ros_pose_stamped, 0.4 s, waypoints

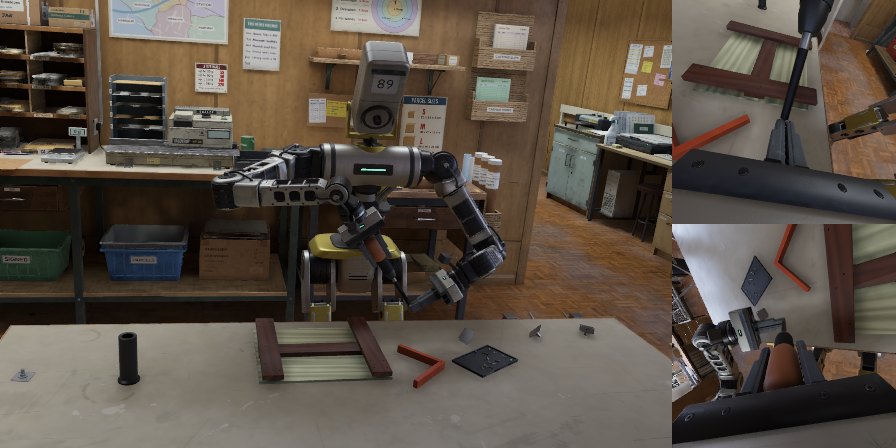R 394 -32 992, 3 57 -82, 1 -82 -57, 35. L 396 72 856, -3 -81 -58, -100 3 0, 2. Base. Camera 1879 -429 1515, -94 18 -28, 16 98 6
right_pose: {position: {x: 0.3942, y: -0.0318, z: 0.9922}, orientation: {x: -0.954, y: 0.000, z: -0.016, w: 0.299}}
right_gripper: {position: 0.0346}
left_pose: {position: {x: 0.3963, y: 0.0722, z: 0.8564}, orientation: {x: 0.619, y: -0.637, z: 0.318, w: 0.330}}
left_gripper: {position: 0.0016}
base: {forward: 0.0000, left: 0.0000, turn_left: 0.000}

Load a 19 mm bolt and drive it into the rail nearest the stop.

right_pose: {position: {x: 0.3950, y: -0.0339, z: 0.9956}, orientation: {x: -0.954, y: 0.000, z: -0.015, w: 0.300}}
right_gripper: {position: 0.0246}
left_pose: {position: {x: 0.3967, y: 0.0700, z: 0.8592}, orientation: {x: 0.617, y: -0.636, z: 0.323, w: 0.333}}
left_gripper: {position: 0.0003}
